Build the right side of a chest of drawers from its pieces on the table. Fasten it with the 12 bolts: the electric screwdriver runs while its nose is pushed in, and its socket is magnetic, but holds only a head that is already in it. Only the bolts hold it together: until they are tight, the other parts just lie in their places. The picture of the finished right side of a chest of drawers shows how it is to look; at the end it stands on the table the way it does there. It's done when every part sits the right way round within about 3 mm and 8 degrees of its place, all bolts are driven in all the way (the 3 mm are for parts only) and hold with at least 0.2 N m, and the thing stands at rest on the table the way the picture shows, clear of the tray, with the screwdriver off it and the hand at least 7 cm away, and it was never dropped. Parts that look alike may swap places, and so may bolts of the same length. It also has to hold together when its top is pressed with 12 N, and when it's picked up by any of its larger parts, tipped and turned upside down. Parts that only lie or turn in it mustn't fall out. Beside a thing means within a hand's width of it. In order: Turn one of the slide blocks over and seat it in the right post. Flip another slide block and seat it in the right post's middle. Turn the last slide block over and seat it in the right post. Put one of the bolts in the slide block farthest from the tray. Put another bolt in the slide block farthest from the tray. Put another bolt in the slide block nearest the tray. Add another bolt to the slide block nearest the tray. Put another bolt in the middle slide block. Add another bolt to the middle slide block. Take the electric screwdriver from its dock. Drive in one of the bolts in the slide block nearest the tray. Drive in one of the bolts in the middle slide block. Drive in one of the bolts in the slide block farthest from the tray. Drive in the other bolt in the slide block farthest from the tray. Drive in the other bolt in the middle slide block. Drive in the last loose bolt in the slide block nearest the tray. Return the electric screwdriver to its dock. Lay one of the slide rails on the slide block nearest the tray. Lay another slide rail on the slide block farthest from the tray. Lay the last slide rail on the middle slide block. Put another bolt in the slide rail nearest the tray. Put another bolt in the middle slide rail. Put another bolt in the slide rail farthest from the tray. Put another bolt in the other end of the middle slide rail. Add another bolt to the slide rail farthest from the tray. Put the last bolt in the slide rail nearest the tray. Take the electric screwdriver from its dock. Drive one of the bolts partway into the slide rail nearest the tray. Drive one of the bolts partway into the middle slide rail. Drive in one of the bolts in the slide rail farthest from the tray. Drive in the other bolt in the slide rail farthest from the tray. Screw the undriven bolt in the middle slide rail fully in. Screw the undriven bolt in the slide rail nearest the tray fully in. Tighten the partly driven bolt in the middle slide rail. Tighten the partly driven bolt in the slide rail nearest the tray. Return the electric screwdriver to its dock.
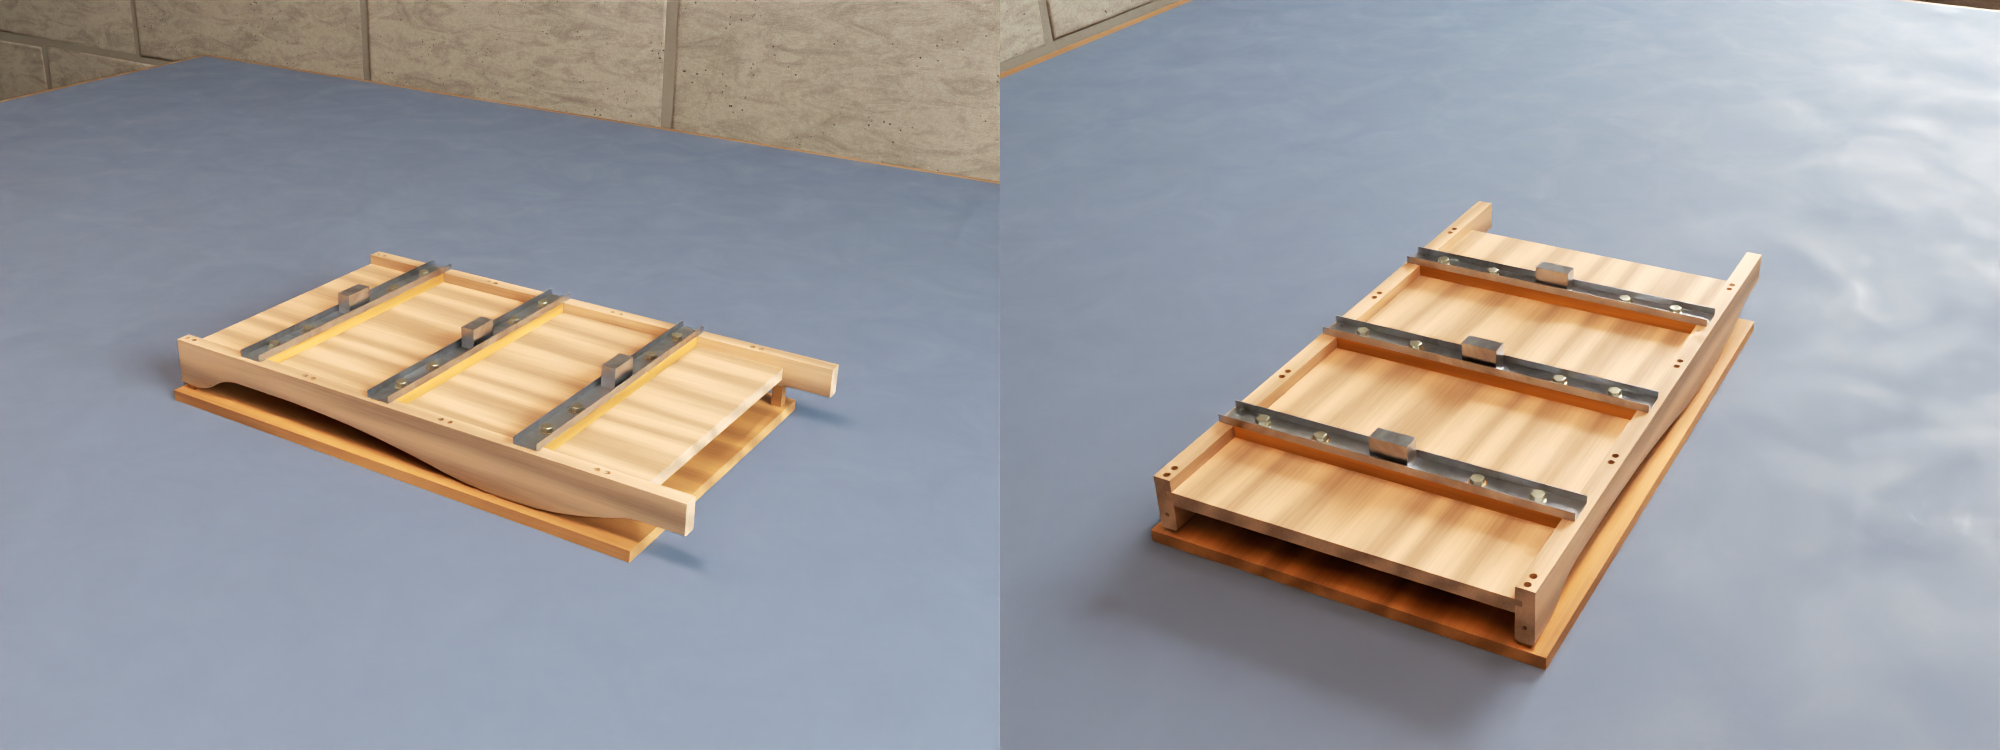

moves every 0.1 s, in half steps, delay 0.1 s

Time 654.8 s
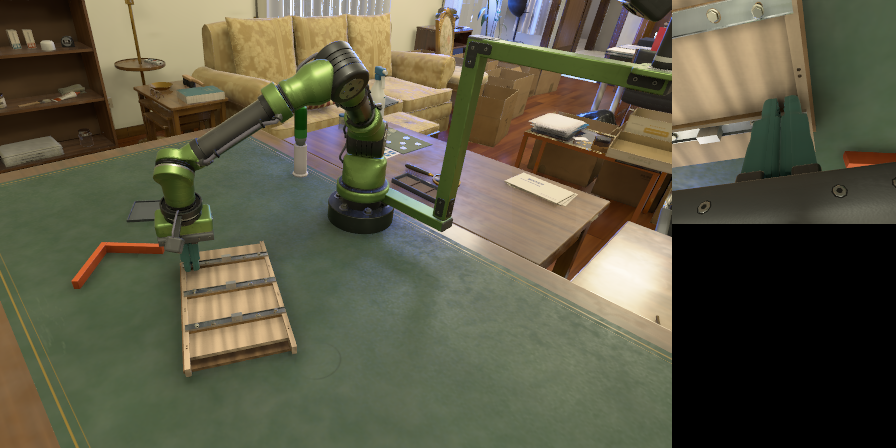C532 R439631417495599516405500468005e507539432

R499506502500500500500
R499506502502500501500
R502506504503500502500
R501504503503500502500
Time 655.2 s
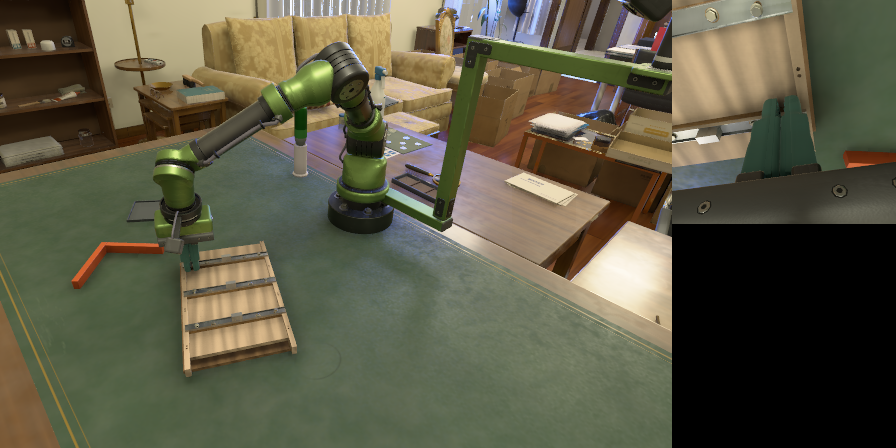C532 R439631418494598517405500468005e507539432

R499504502
R498504503503500499500
R500504504
hold
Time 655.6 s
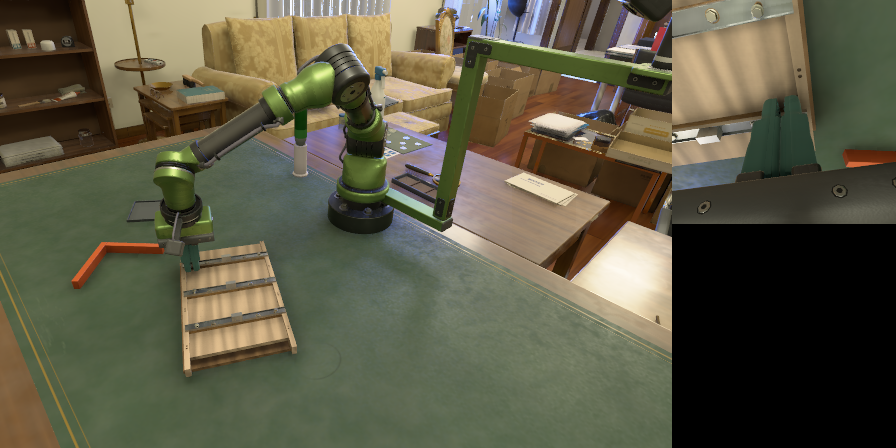C532 R439631418494598518405500467005e507540432

R501504503
hold
hold
hold
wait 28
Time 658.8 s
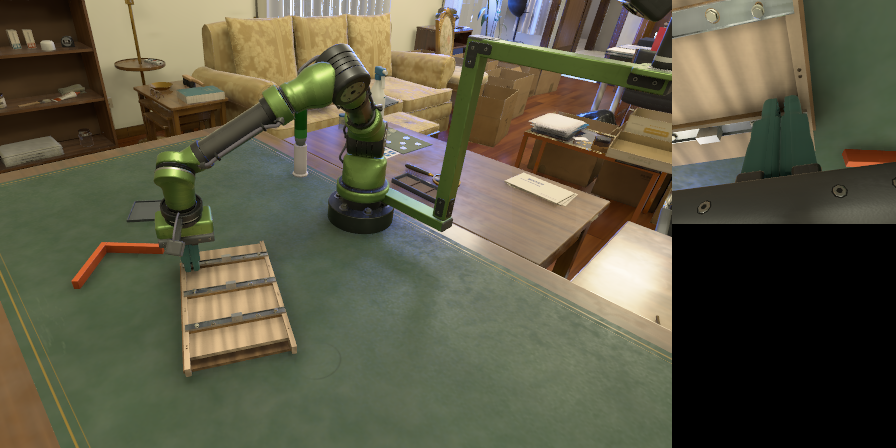C532 R439631418494598518406500467005e507540431

hold
hold
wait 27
R499502502
R500502500500502500514
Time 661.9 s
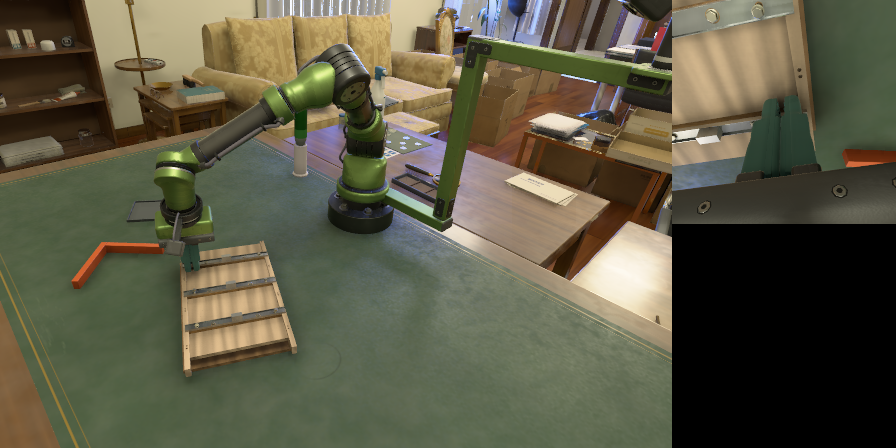C532 R439631418494598518405500467005e507540431

R500502500500502500505
hold
hold
R500500500
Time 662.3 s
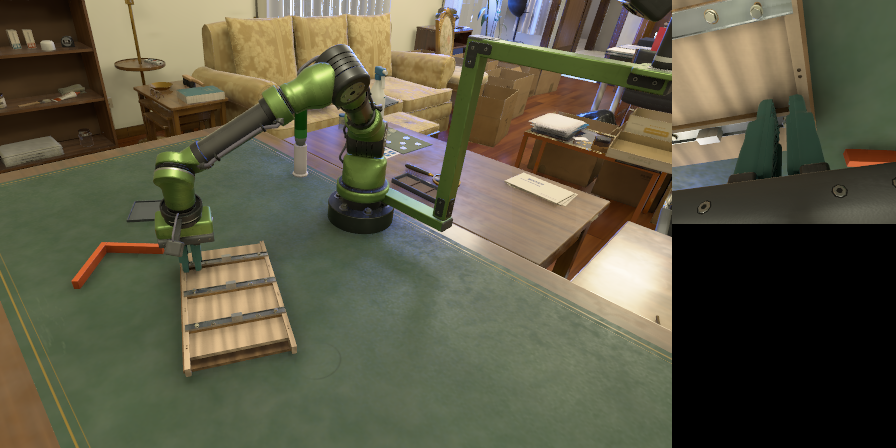C532 R439632418494598519405500468018e507540431

R500494500
R500488500
R499476509
R497464524
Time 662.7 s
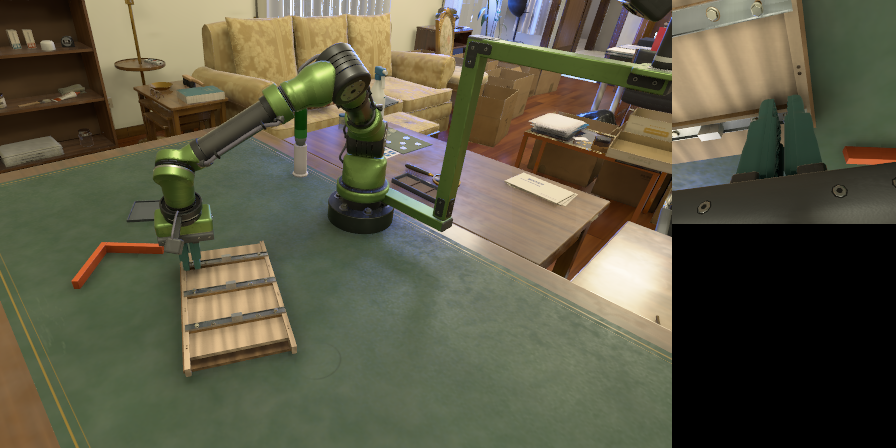C532 R439630418494598518405500468009e507539432

R496454546
R497446565500500500540
R498442578500500500540
R500442583503500499540
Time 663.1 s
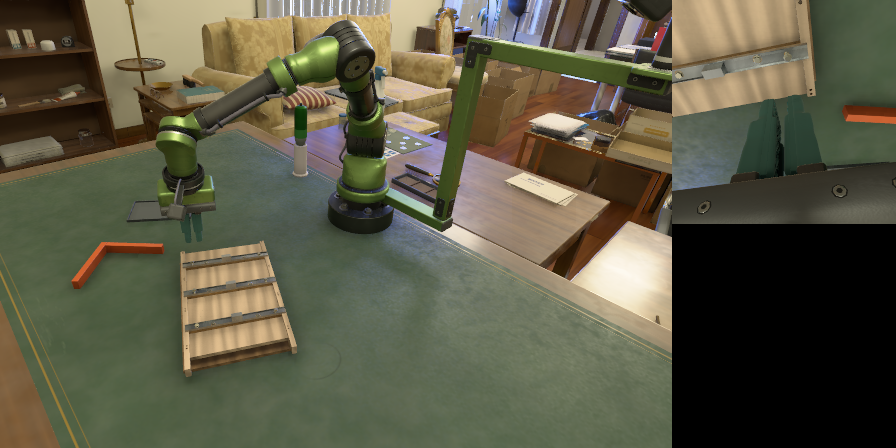C532 R438619429494598518405500468009e509532438

R500442586503500499540
R502444587500500500532
R507446587
R511448588
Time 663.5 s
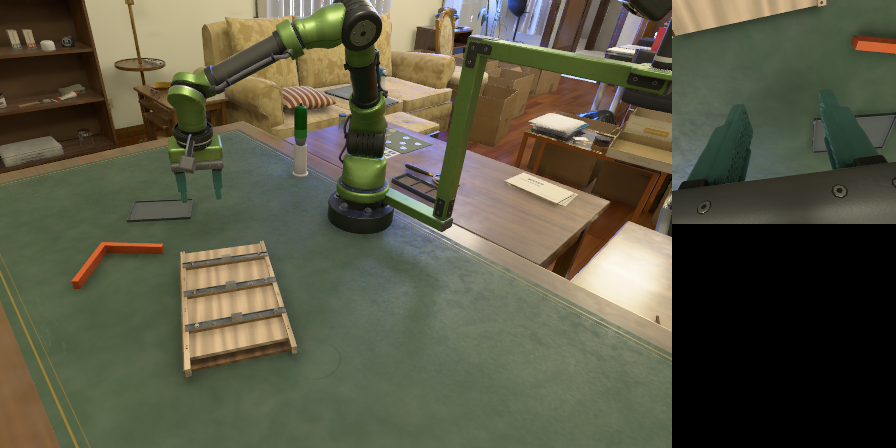C532 R438606448493598518405500468060e512521451

R513452589e522468566
R515454590
R516456588499500497500
R519458583
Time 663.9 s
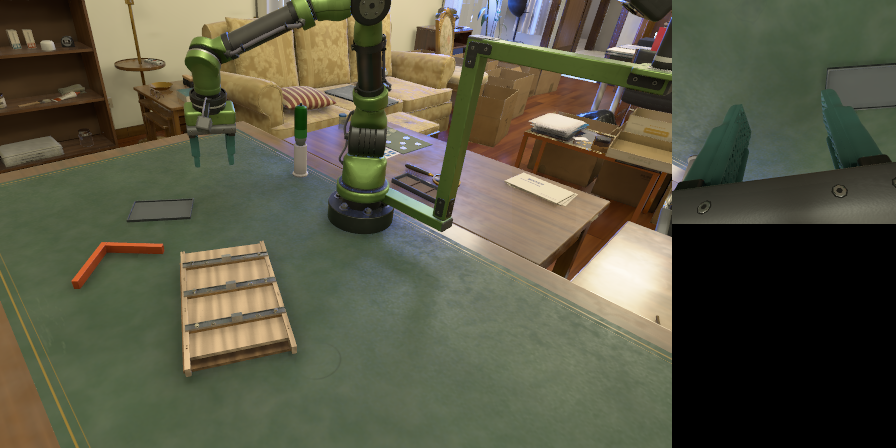C532 R441596468494598518405500468060e517514467

R520468572497502498500
R518478560497502498500e497498656
R517480554
R519476558498502499500
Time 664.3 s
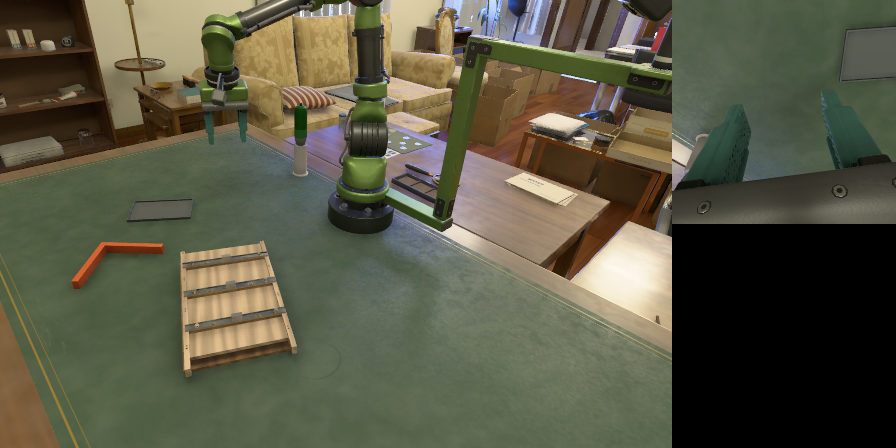C532 R445590481495599515405500468060e518510498

R527474569494502499500
R536474581494500499500
R540474586495500497500e552528573
R542476587495502497500
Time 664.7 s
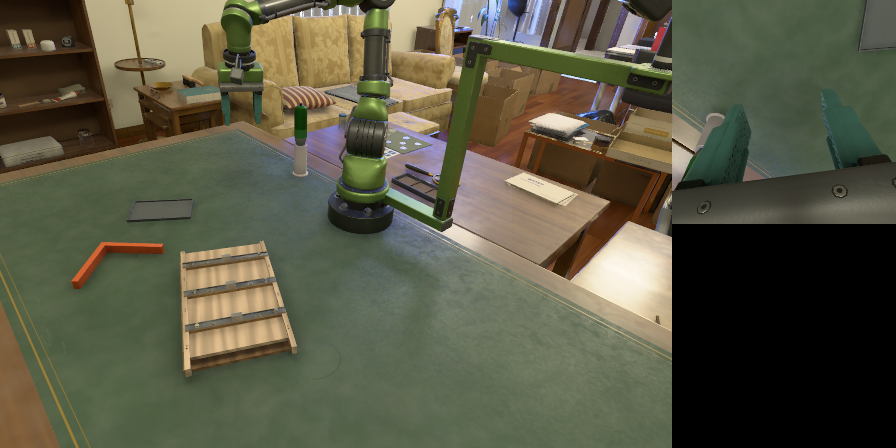C532 R452584499496599511405499469060e525515518

R546482587495502497500
R549486587495502497500e559528537
R552490586493500496500
R554496585493500496500
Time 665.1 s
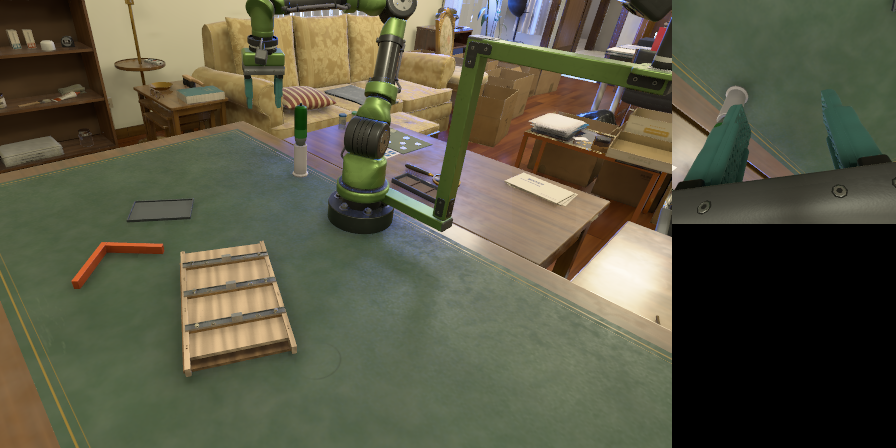C532 R462580519497600506404499470060e538521529

R555500584495502497500e554526511
R557504580496502495500
R558508576496500495500e546522501
R553512568495500497500
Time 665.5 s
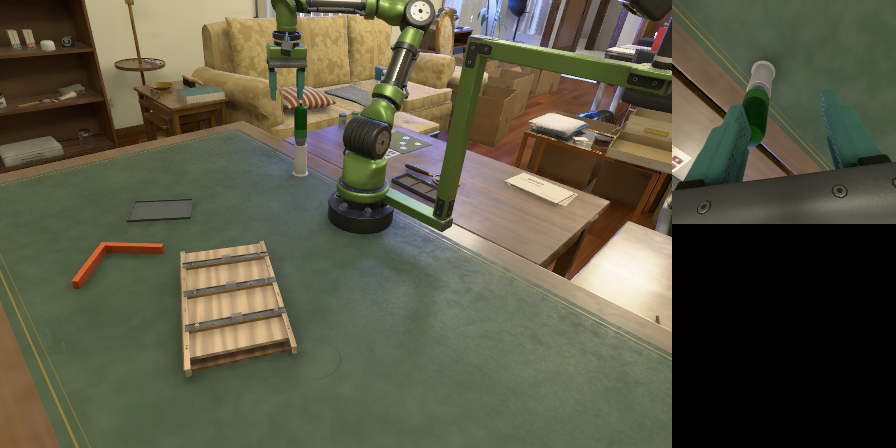C532 R474580537499600502404500471060e551527532

R539510548
R525506529
R511502513
hold
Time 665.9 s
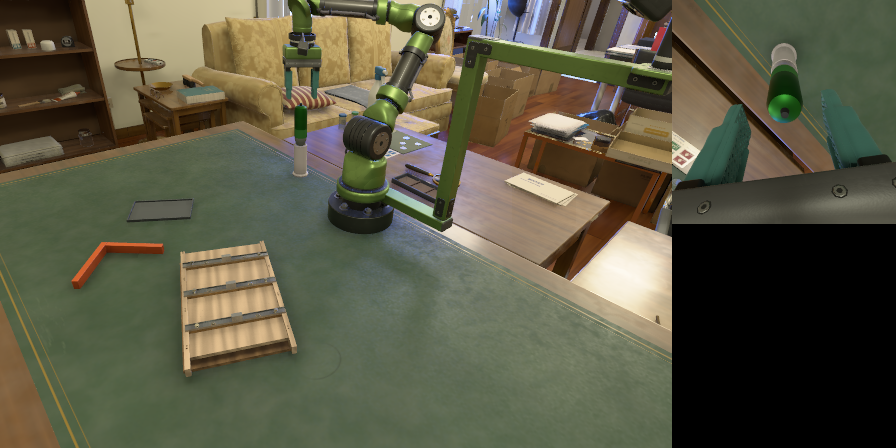C532 R482582546500600500404500471060e558531532

R500500500
hold
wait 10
R500506500
R500516504
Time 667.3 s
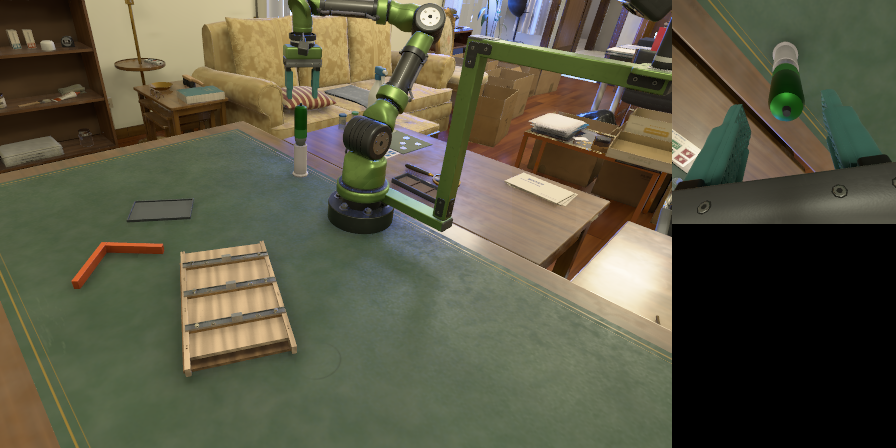C532 R482582546500600500404500471060e558530531

R498532508
R496550511e499518525
R496564511
R496568507
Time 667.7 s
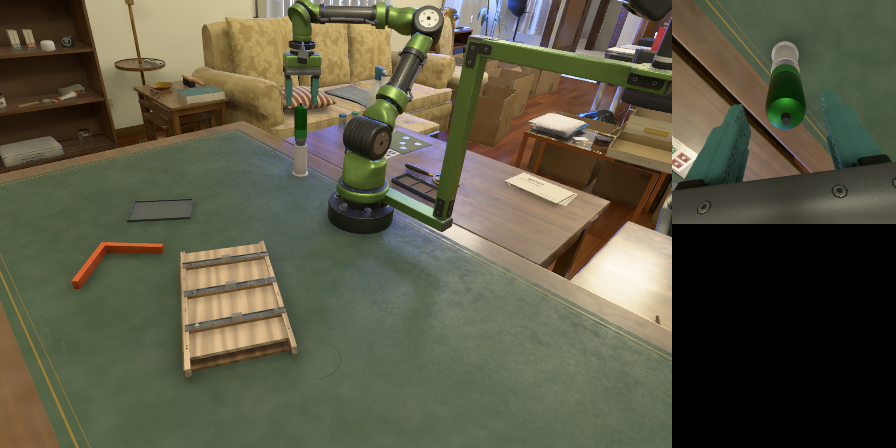C532 R482589548500600500404500471060e558533534

R498564503e499522525
R499556502
R500540500
R502522501
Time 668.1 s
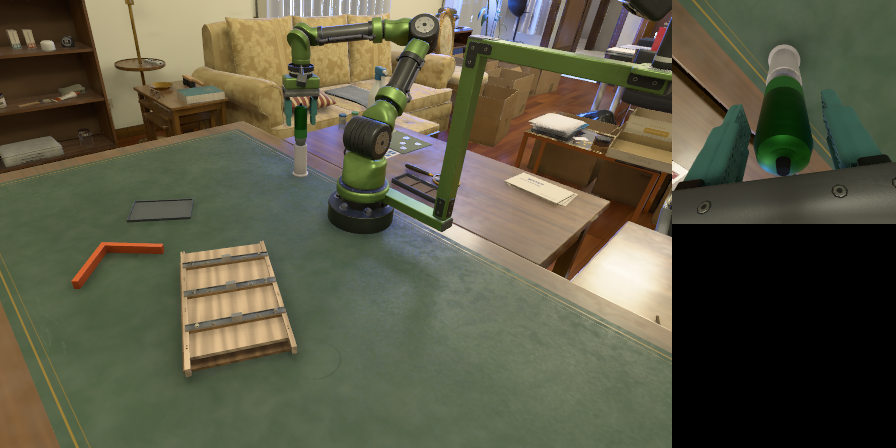C532 R481602549500600500404500471060e558537540

R501508503
R499502502
hold
R500500500
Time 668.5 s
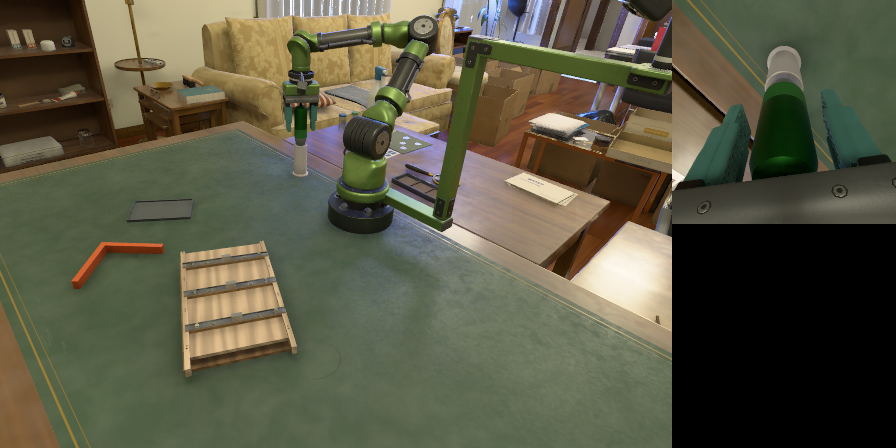C532 R481606549500600500404500471060e558538541

R500500500500500500460
R500500500500500500460
R500500500500500500460
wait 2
R500500500500500500460
R500500500500500500490
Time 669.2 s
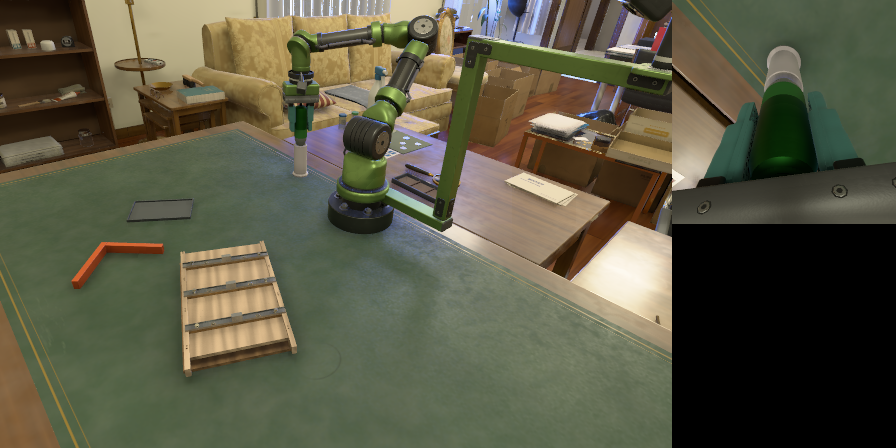C532 R481606549500600500404500471038e558538541

R500500500500500500490
R500500500500500500490
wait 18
R500494500
R500484500
R500460500
R500436500e501482482
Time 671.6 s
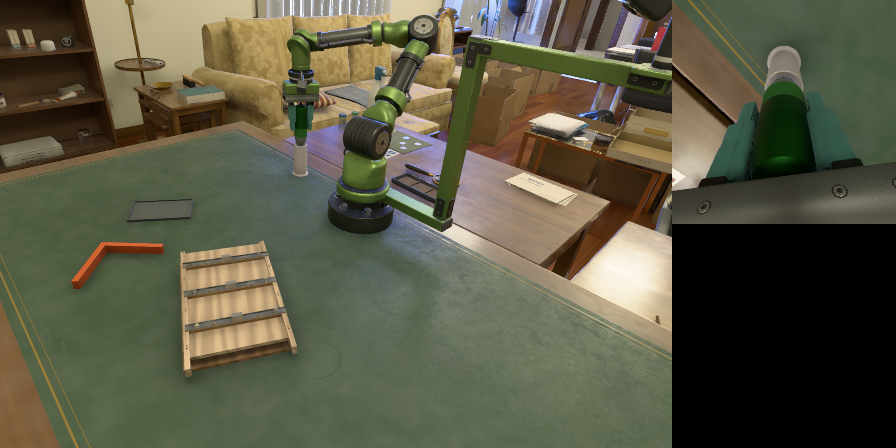C532 R481605549500600500404500471038e558538540

R498418499
R499410497
R488416488e485472475
R473430475
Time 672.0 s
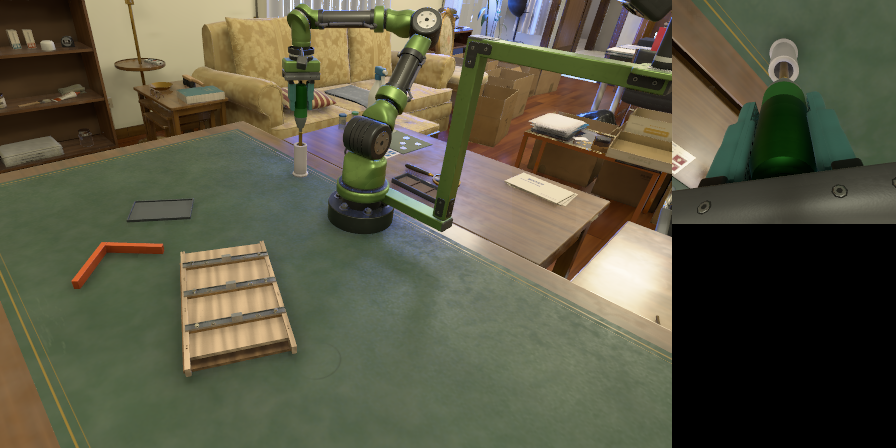C532 R481588549500600500404500471038e557532534

R456454453
R443474434
R438488424e447482504
R441494419
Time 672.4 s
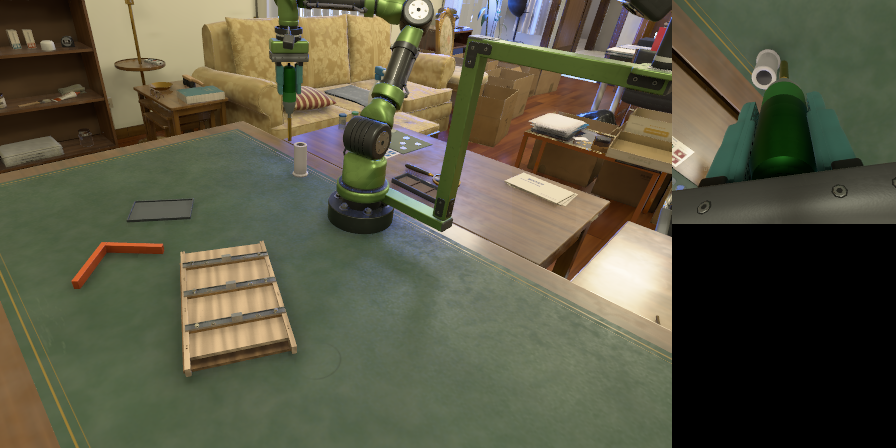C532 R472577539501600500404501471038e549526532

R446498415499498502500
R452502412e448482493
R460506407
R463508404
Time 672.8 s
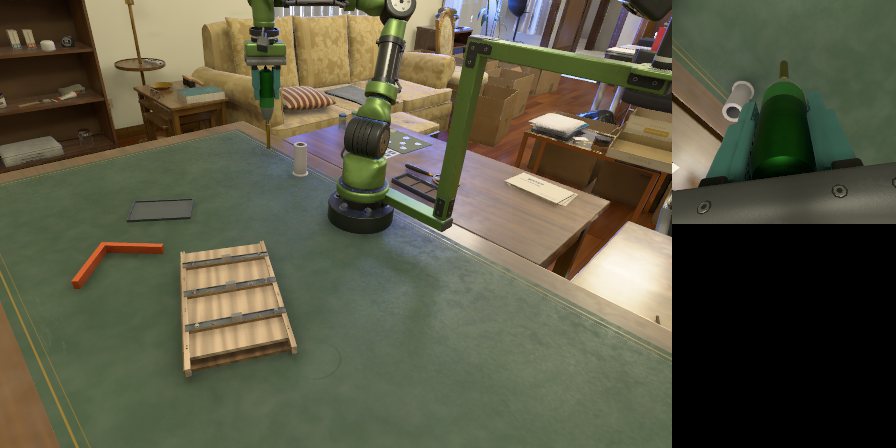C532 R460577520500600500405500470038e537522531

R472508402e451482476
R478510399500498500500
R485512399
R491512400e464482463
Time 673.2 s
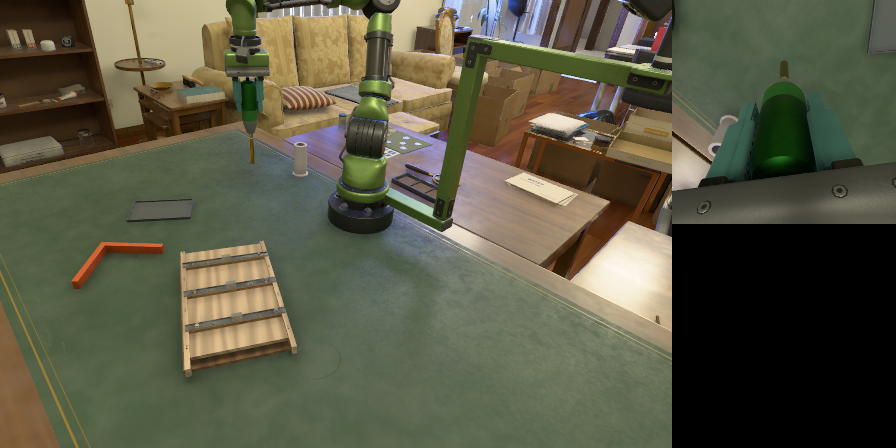C532 R454579499501600501405501470038e527518525

R499512400
R504514398
R511516398
R519518400e484488449
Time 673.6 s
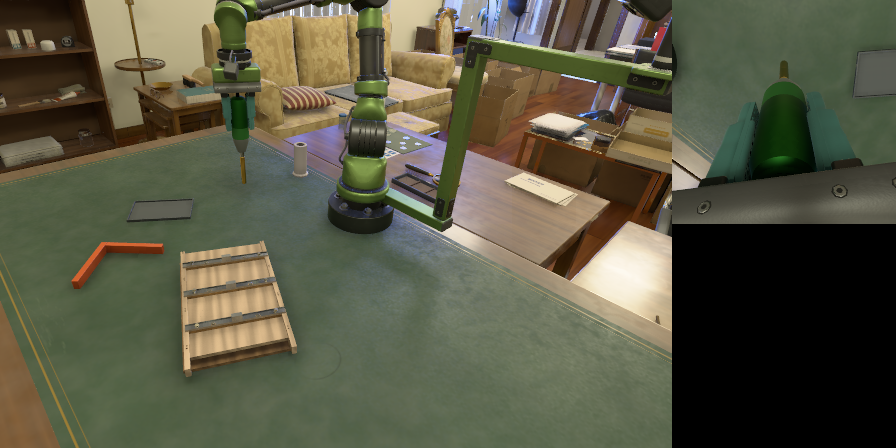C532 R453582476500600501405501469038e520514514

R524518403497498501500
R530518406
R537520410
R543522411500500500500
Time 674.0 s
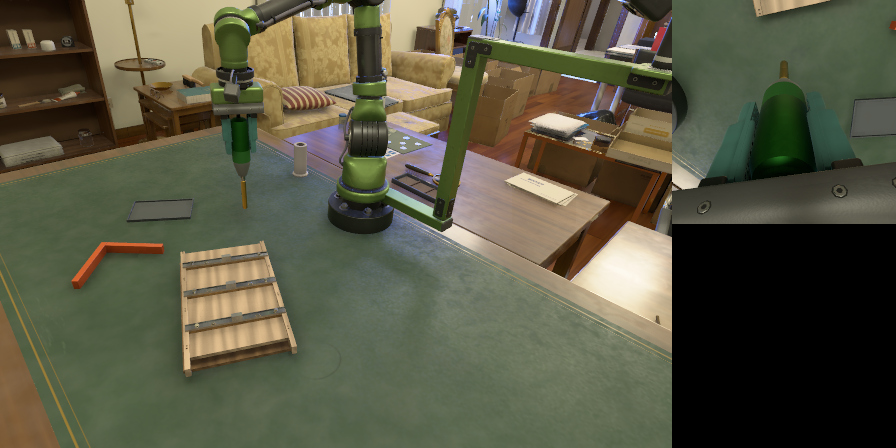C532 R459586455500600500405500468038e518511502

R547524416
R547524423
R538518443
R525512466
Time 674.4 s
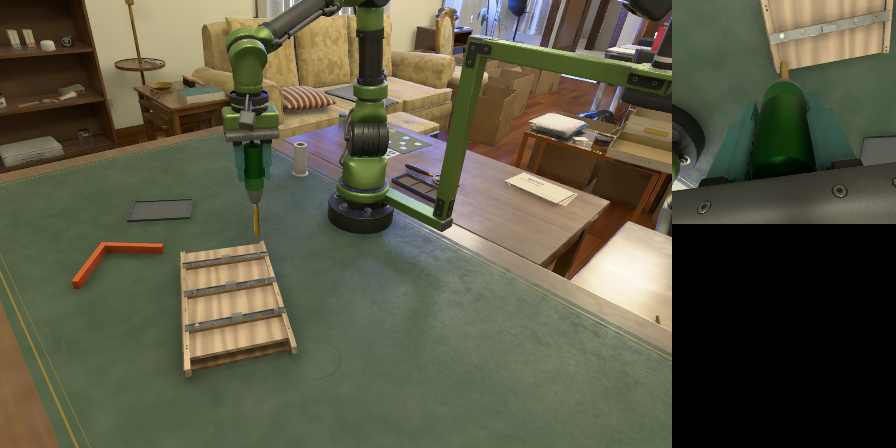C532 R469592436500600500405500468038e519510489

R511504485
R503500495500498500500
R500498500
R499498502500500500500
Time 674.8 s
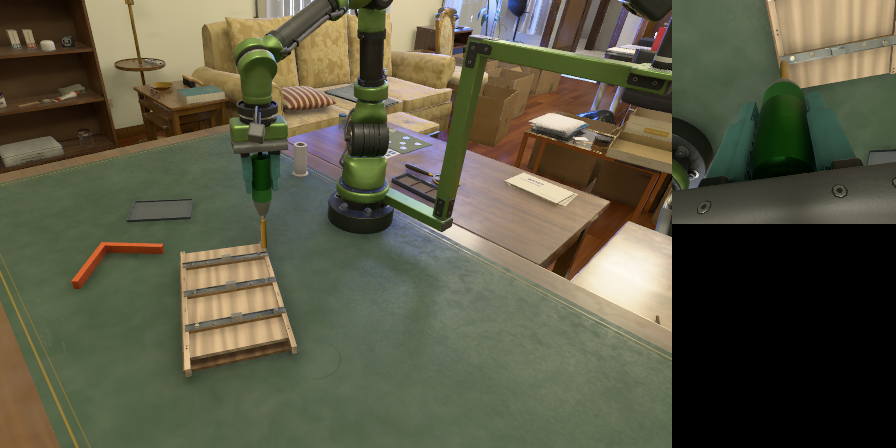C532 R472594431500600500405500468038e520510486

hold
hold
hold
hold
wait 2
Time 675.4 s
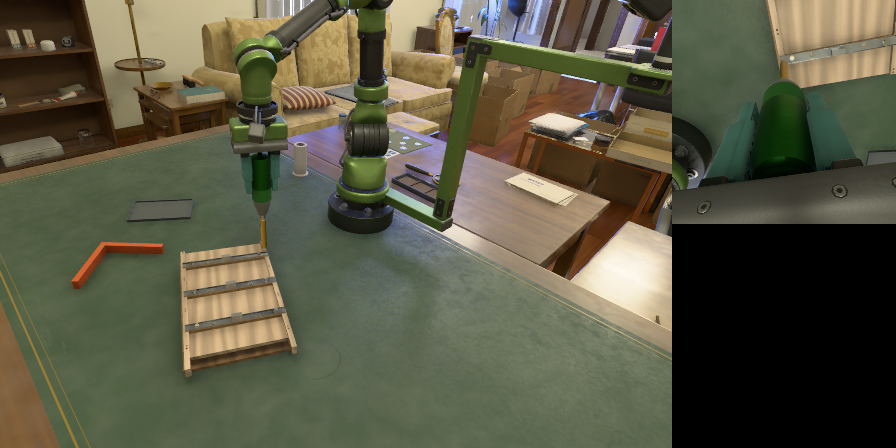C532 R472594432500600500405500468038e520510487

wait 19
R501498498
R501500491505500503500
R499504481509500508500
R499510478513500510500
R498512480511500509500
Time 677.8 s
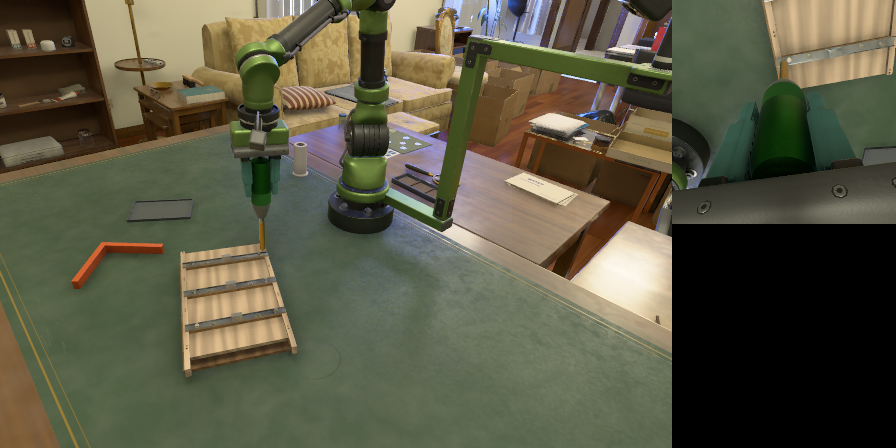C532 R472595429497600505405499468038e521510483

R500510488508500507500
R500508496
R501506498
R502506501
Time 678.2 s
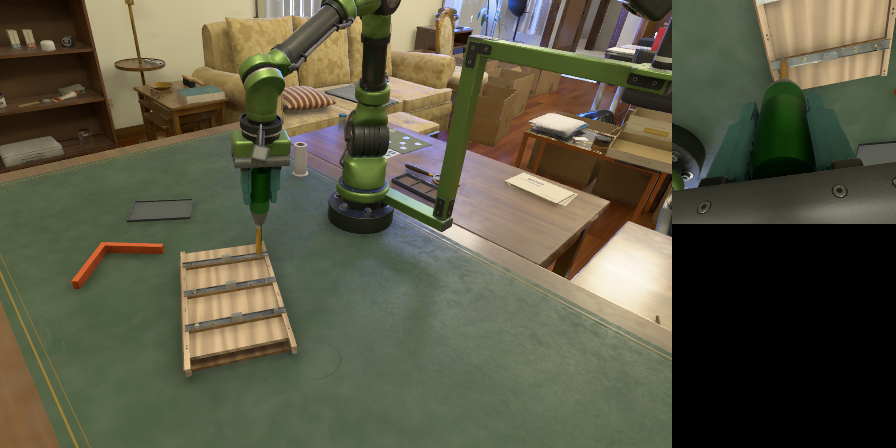C532 R472597427493599510405496468038e522511477

R502506501
R501508503
R501510503
R500510504
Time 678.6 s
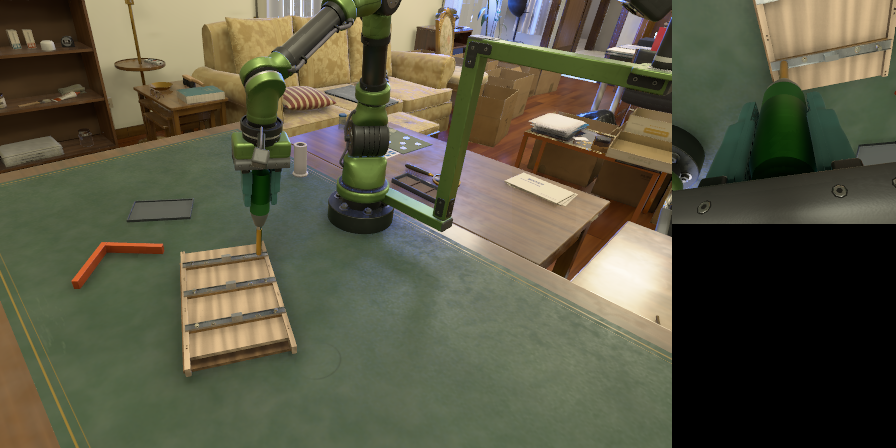C532 R472598427492599510406496467038e522511476

R499510506498500496500
R496508511494500494500
R495508513492500493500
R493508512492500493500
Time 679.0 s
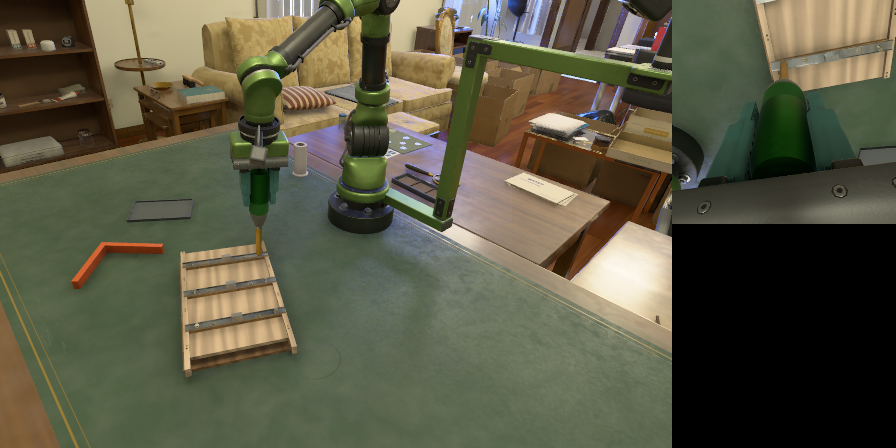C532 R471598428495600507406497467038e522511477

R493510512492502493500
R495510513492502493500
R496508511493500496500
R499506506497500498500
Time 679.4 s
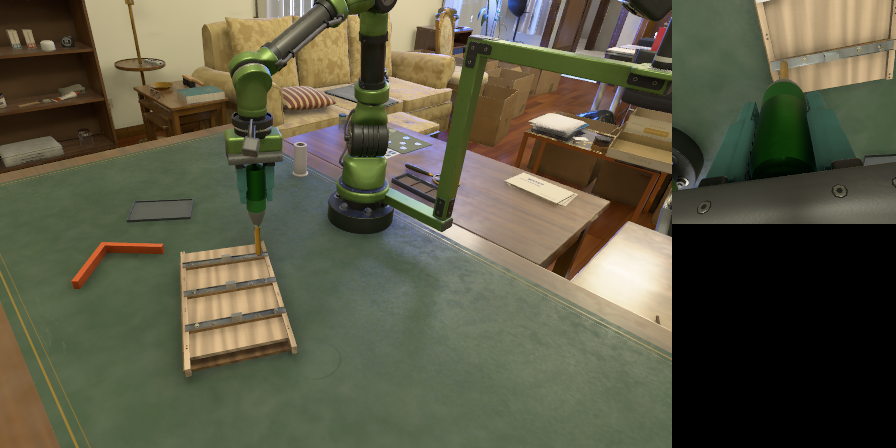C532 R469598430499600501405500468038e521511480

hold
R501504503501500498500
hold
R501506503
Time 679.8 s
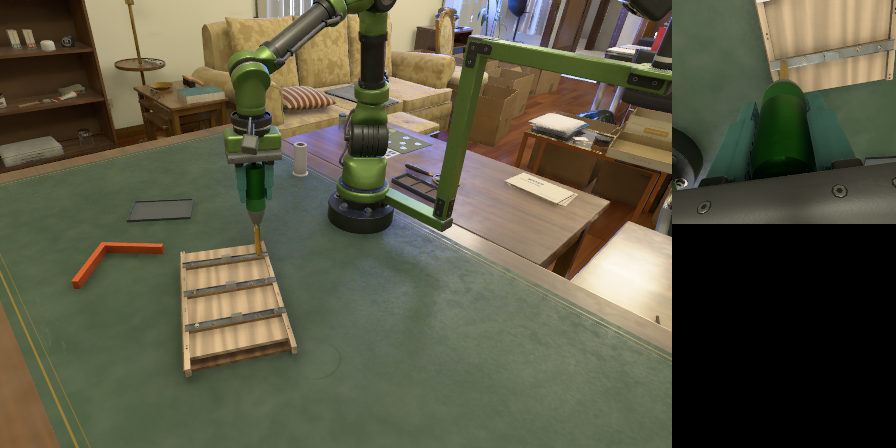C532 R469598431500600500405500467038e521510481

hold
hold
hold
hold
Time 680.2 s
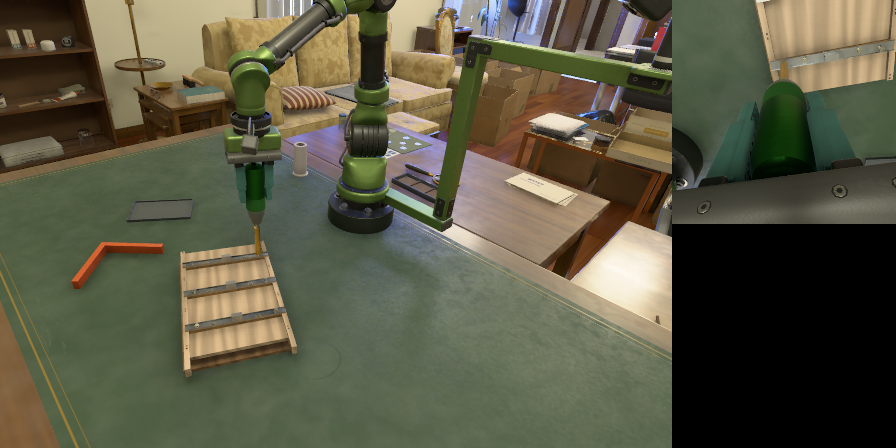C532 R469598431500600500405500467038e521510481

R501504503
hold
R501502503
R501500503
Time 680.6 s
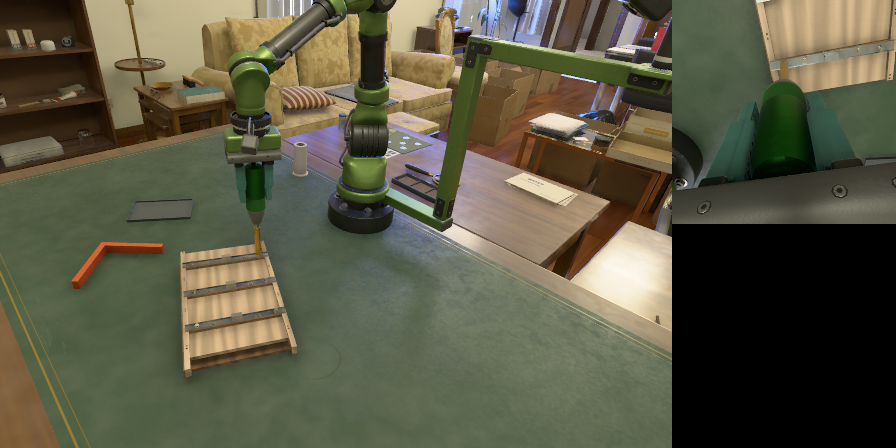C532 R469598431500600500405500467038e521510481

hold
R499500502
hold
hold
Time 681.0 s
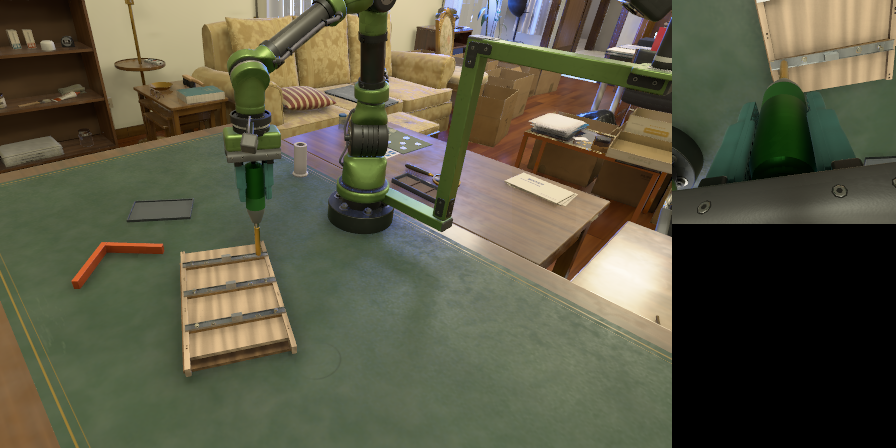C532 R469598431500600500405500467038e521510481

hold
hold
hold
hold
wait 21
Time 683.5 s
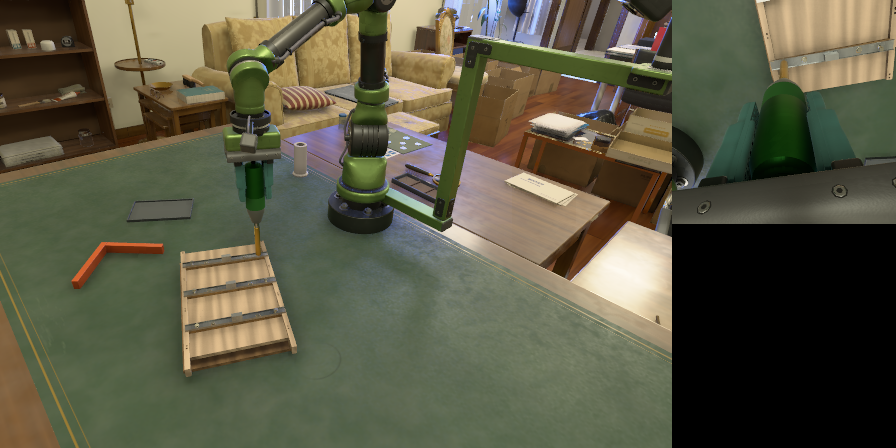C532 R469598431500600499405500468038e521510481

hold
hold
hold
hold
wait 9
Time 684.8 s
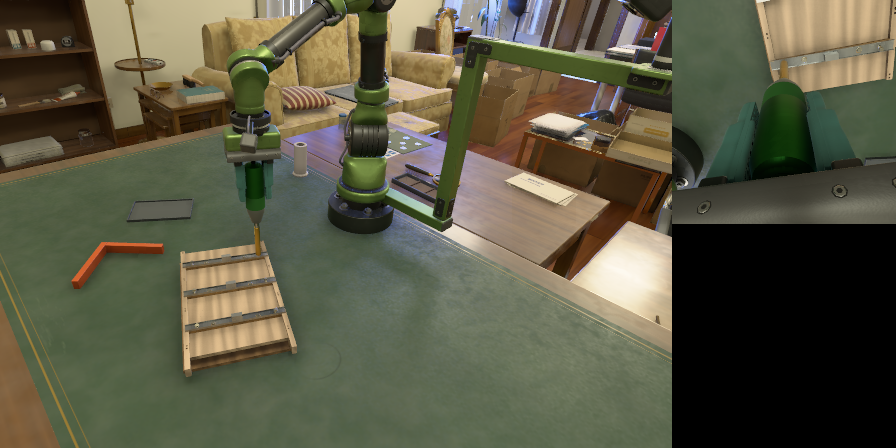C532 R469598431500600499405500468038e521510481

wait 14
R498502499501500498500
R494504499503500495500
R492504498504500493500
R492504498504500493500
R490504497505500491500e491508464
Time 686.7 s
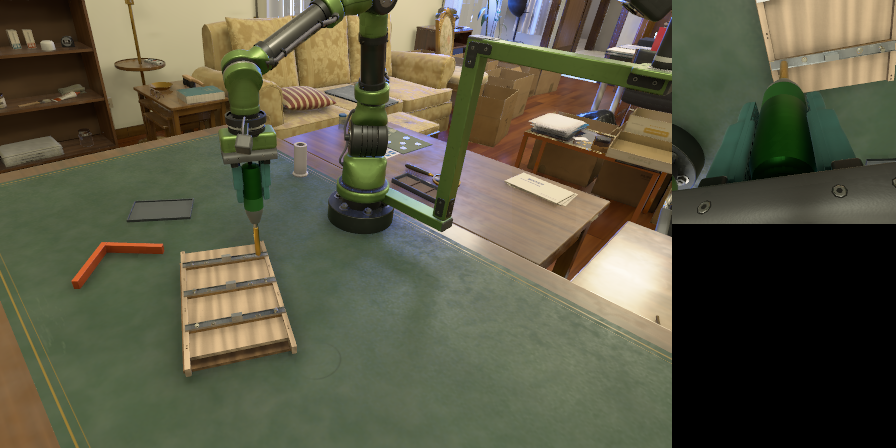C532 R468598430504600501405504467038e520511477

R486504496504500489500
R484504495505500487500
R482504494506500485500
R482506494506500485500
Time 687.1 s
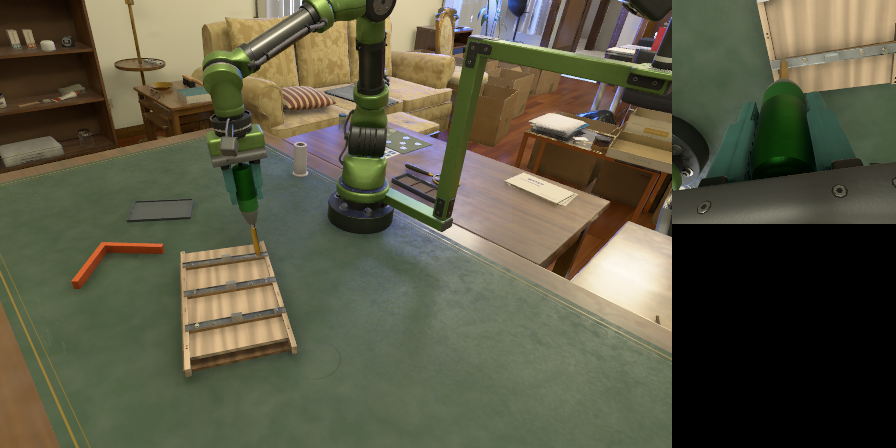C532 R465598430511599503406511468038e518513468

R482508494506500485500
R482506494508500486500
R482506494506500485500
R482508494506500485500
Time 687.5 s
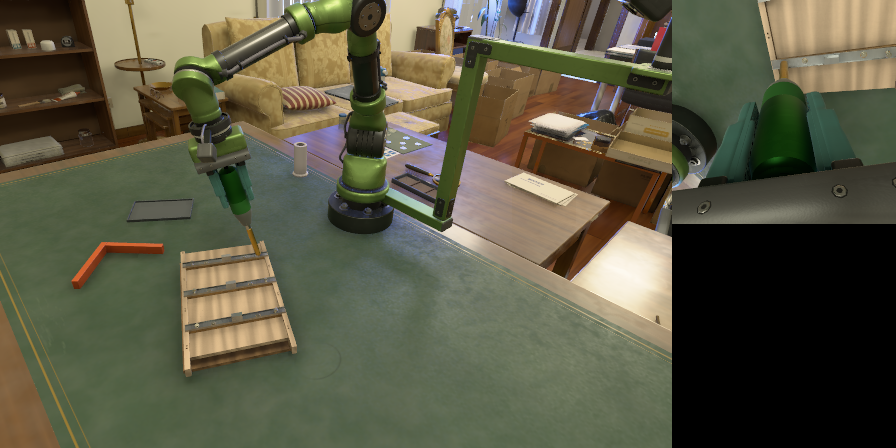C532 R461599428524597508408525469038e512518458

R484510495506500485500
R485510494505498487500
R485508494505500487500
R487508495505500487500
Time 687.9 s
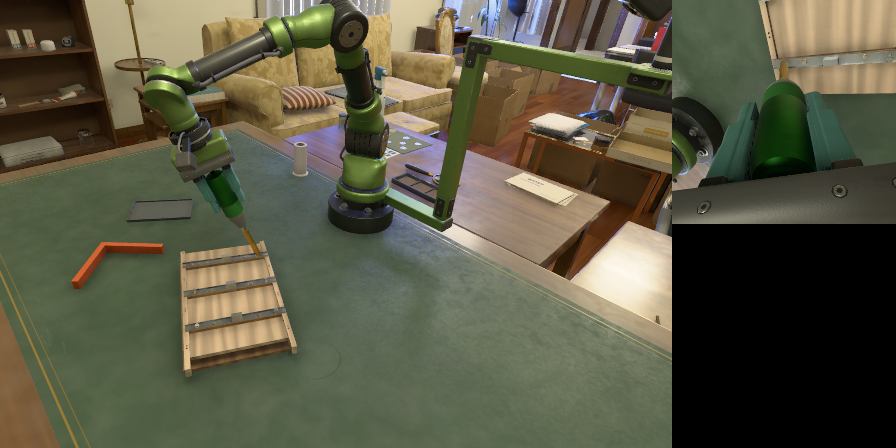C532 R457600427535593511412537470038e505523451

R487508495504500489500
R490504497503500490500
R494498499501500494500
R500488496
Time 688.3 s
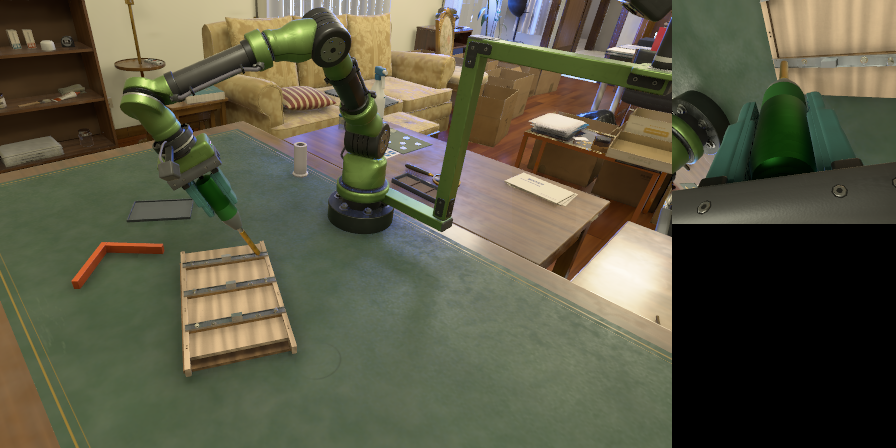C532 R454601426543589515416546471038e498529447

R506478490501500503500
R523472481496500511500
R542470471491500523500
R557474466489500531500
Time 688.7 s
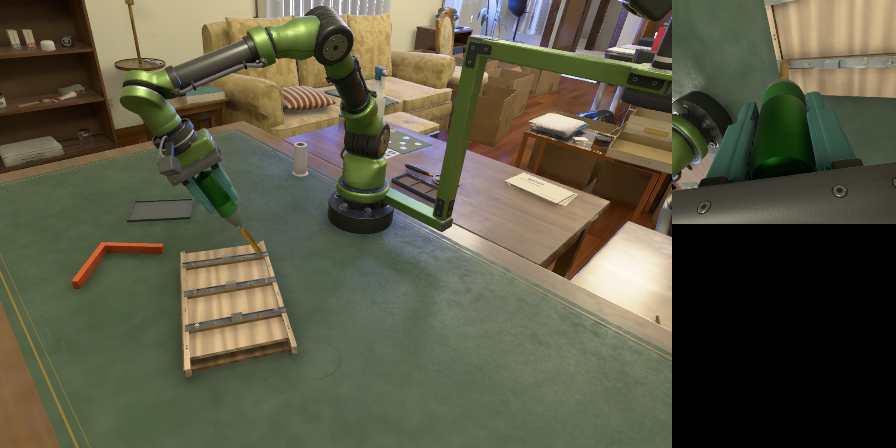C532 R456598424540590514414543471038e501526448

R569480462489500535500
R570486460488500537500
R566492462487500534500
R551496472489500526500
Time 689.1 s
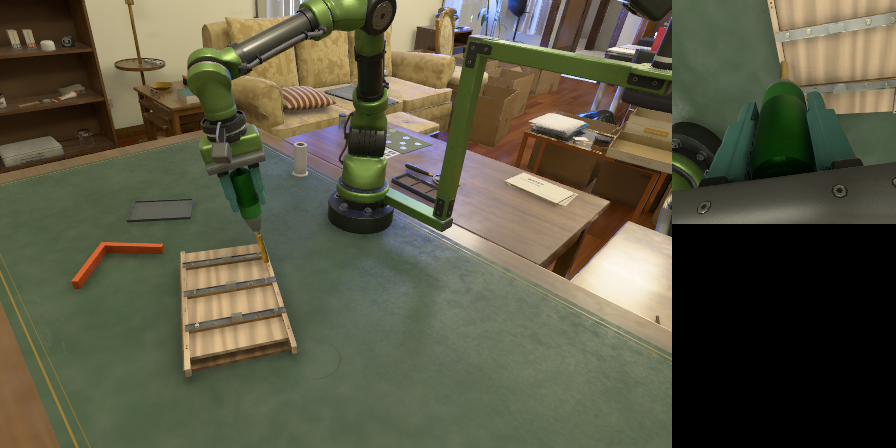C532 R471594416515599505407516468038e519516461

R533498480494500515500
R516498489498500508500
R507498495
hold
